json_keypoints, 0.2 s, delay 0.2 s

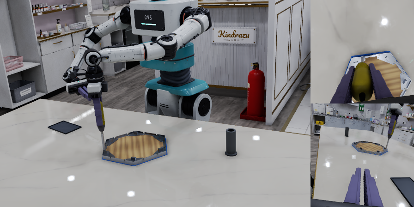R 361 -260 93, 17 96 -23, 98 -17 0, 8. L 620 165 152, 0 0 -100, -70 -71 0, 34. Base. Camera 1464 1359 721, -66 -68 -34, -70 71 -7
{"right": {"points": [340.7, -375.3, 120.7, 347.5, -258.0, 92.9, 374.9, -262.8, 93.0]}, "left": {"points": [620.1, 164.9, 271.9, 601.6, 145.9, 151.8, 639.2, 184.1, 152.0]}, "base": [0.0, 0.0, 0.000]}

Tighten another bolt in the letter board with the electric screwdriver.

{"right": {"points": [340.8, -375.1, 120.9, 346.9, -257.7, 92.8, 375.4, -262.7, 92.9]}, "left": {"points": [620.1, 164.6, 279.9, 605.1, 149.5, 159.8, 635.7, 180.5, 160.0]}, "base": [0.1, 0.0, 0.000]}
